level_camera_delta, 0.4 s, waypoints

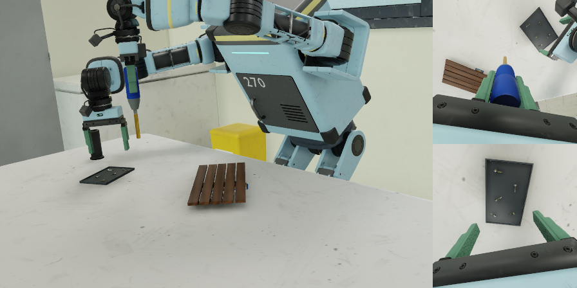R -356 371 1538, 4 100 1, -99 4 10, 100. L -238 178 1405, 0 100 0, -15 0 99, 36. Base. Camera 453, -2 24 97, 100 8 0

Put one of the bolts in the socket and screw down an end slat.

R491515474500501504500 L500499500500500500464 B500500500
